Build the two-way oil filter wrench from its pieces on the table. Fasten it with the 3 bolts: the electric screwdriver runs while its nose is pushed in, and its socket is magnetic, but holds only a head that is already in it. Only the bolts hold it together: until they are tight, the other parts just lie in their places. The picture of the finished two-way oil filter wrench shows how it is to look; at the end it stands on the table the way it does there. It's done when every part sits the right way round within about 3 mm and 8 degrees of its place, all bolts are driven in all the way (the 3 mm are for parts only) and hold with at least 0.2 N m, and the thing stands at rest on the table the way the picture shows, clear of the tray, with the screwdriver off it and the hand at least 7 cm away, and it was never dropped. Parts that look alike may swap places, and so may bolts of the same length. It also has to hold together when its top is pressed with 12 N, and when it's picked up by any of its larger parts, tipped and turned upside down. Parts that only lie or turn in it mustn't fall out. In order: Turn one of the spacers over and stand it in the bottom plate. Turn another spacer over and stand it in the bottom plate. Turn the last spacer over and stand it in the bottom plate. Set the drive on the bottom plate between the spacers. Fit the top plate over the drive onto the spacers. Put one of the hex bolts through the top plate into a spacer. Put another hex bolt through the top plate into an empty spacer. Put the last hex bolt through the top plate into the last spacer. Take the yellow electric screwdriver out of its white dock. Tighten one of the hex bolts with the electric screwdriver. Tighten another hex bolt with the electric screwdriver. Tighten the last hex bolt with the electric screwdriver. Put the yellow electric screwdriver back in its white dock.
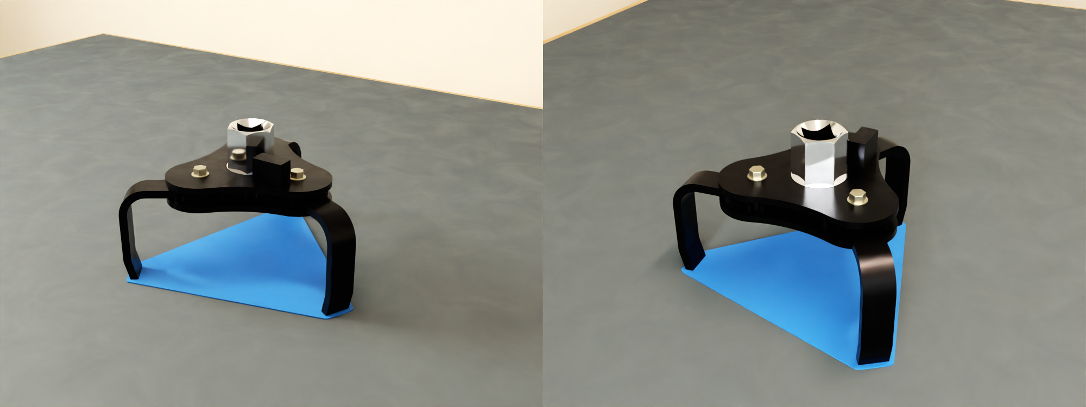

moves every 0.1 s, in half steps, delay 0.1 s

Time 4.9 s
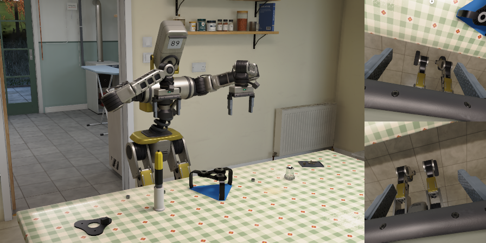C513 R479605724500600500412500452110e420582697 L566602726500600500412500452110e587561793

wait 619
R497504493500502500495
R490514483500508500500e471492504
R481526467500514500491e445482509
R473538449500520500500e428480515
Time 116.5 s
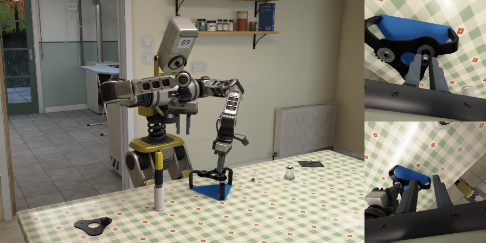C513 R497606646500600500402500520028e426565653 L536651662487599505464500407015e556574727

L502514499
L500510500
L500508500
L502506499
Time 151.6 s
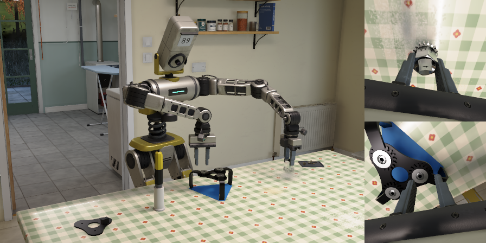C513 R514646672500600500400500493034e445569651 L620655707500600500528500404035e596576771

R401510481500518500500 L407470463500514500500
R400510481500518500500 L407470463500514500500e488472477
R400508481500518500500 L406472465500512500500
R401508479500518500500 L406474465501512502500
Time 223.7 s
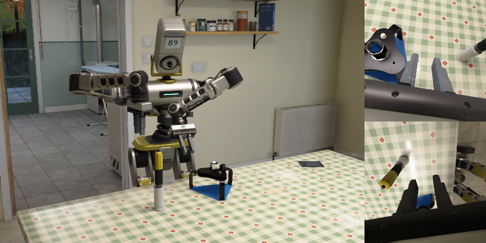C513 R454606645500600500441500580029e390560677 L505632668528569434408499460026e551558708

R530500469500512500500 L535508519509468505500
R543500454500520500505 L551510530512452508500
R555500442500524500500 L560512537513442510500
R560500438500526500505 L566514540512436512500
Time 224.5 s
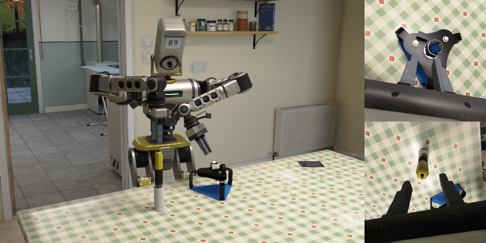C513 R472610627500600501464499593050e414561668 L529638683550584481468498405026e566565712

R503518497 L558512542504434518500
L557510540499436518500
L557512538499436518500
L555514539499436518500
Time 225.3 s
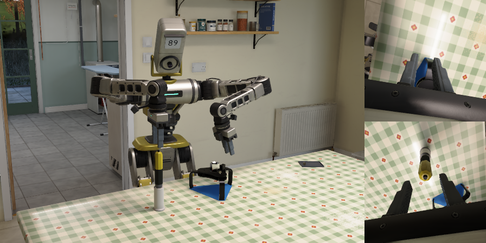C513 R472612626501600500464500593050e413562668 L554643700523596516563498422026e594571737

L555512530489436514500
L555512530486434508500
L555510530484434507500
L557510529484436507500
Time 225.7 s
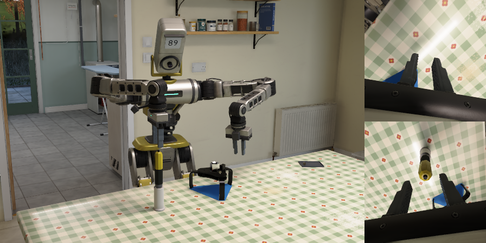C513 R472612626501600500464500593050e413562668 L566646707507599513593499463026e603576757

L559510529482436504500
L559510529483436501500
L562510527482436499500
L562510527481436497500
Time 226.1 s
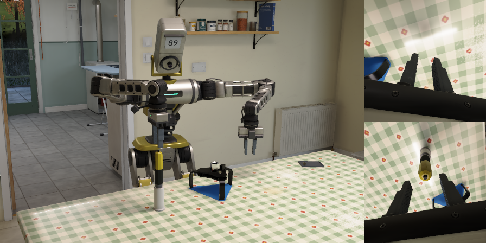C513 R472612626501600500464500593050e413562668 L579648713501600501599499512026e605580778

L562510527482436495500
L562510527483436492500
L563510529484436489500
L566510530486436489500
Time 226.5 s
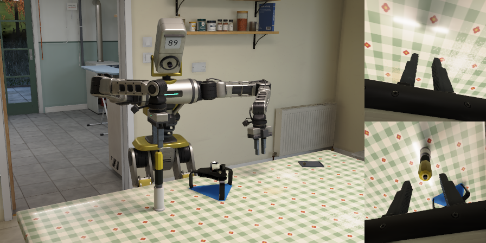C513 R472612626501600500464500593050e413562668 L593650719509599489582499558026e603583794

L566510530488436488500
L568508529489434485500
L567508532491434484500
L566510534493436484500
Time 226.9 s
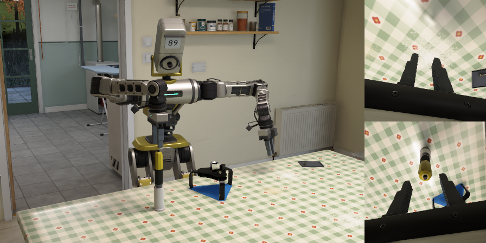C513 R472612626501600500464500593050e413562668 L608652726525596489544499590026e600583802

L566510536494436483500
L565508539498434481500
L565508539500434480500
L564510539500436480500
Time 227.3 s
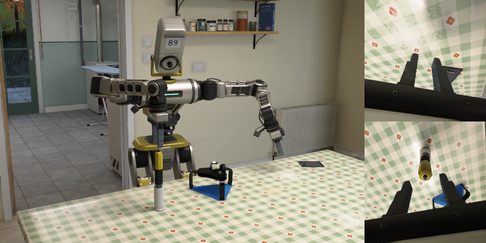C513 R472612626501600500464500593050e413562668 L623654734540592503495498600026e601583801

L564510539503436481500
L562508540507434482500
L559508539508434483500
L559508539511436484500e512496449
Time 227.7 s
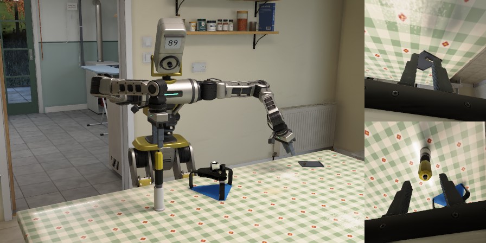C513 R472612626501600500464500593050e413562668 L637656743544585529447499585026e603584794

L558508542511436486500
L556508541514436487500e510496434
L553510540515436489500
R500500500 L552508538516436491500e503510413
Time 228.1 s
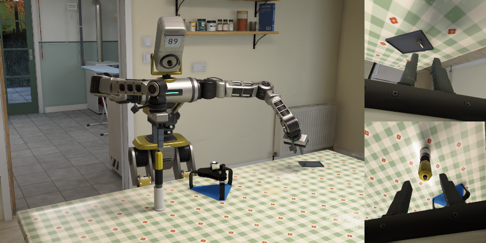C513 R472612626501600500464500593050e413561668 L649658752531577556413499550026e605583780

L543516533515446493500
L531522521510460493500
L517530514506478495500
L510532507
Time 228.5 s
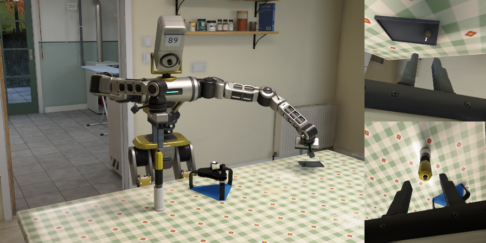C513 R472612626501600500464500593050e413560668 L656663757514570570402500520026e603590764

L505522502
L502508499
hold
hold
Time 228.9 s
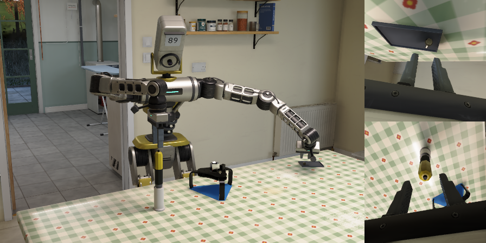C513 R472612626501600500464500593050e413560668 L656666758514570570402500520026e603592762

hold
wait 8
L501506502500498500493
L502520504
L502528504
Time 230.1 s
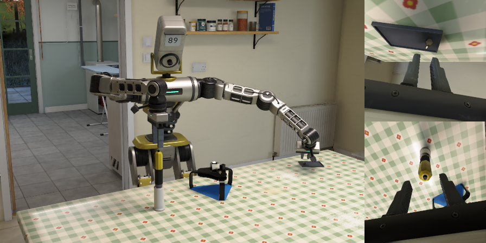C513 R472612626501600500464500593050e413560668 L657668758514570570402500519019e602593761

L502526504
L501522502
L500520500
L500516500
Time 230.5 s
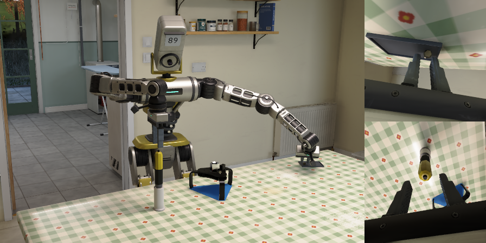C513 R472612626501600500464500593050e413560668 L657673759514570570402500519019e601597758

hold
hold
L500502500498500501482
hold
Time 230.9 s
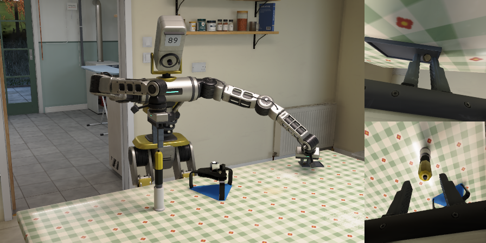C513 R472612626501600500464500593050e413560668 L657674759513570570402500519013e600598758

hold
hold
hold
hold
L500502500
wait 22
L500492500500502500500
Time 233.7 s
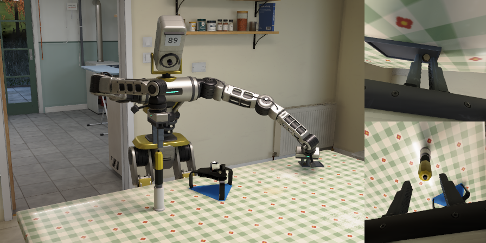C513 R472612626501600500464500593050e413560668 L657674759513571570402500519014e601598758

L502476499498506501500
L504460498496518502500
L500452496493532503500
L491454491491542504500
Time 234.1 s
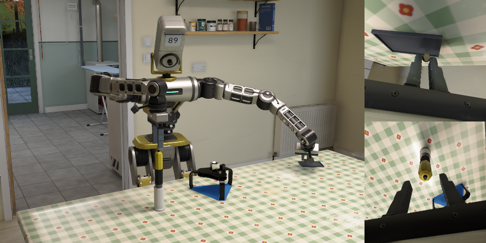C513 R472612626501600500464500593050e413560668 L657666758522573565406500533014e604589768

L471466480492550506500
L451476469490556507500
L438482464489560509500
L430484461490562511500
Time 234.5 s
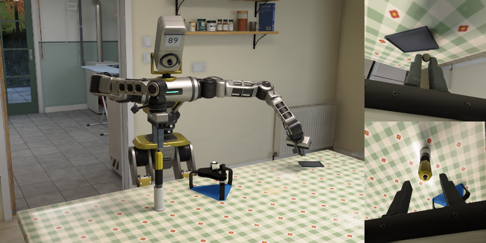C513 R472612626501600500464500593050e413560668 L648660752542579545427500568014e604582787

L426486456492564512500
L425486455492564512500
L425486455493564514500
L424486457496564515500
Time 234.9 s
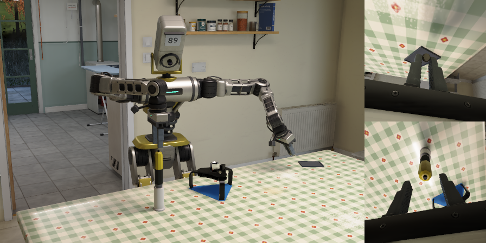C513 R472612626501600500464500593050e413560668 L631656742550585517468500595014e601581799

L420486459498564516500
L421484461498564516500
L419484462500564515500
L417484462503564516500
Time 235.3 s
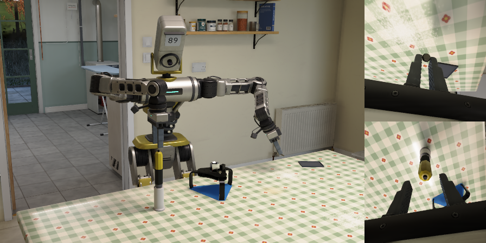C513 R472612627501600500464500593050e413560668 L614653734542590493517499599014e599580805

L417484462505564515500e498506505
L420482463506564513500
L420482463508564512500
L418482464510564513500
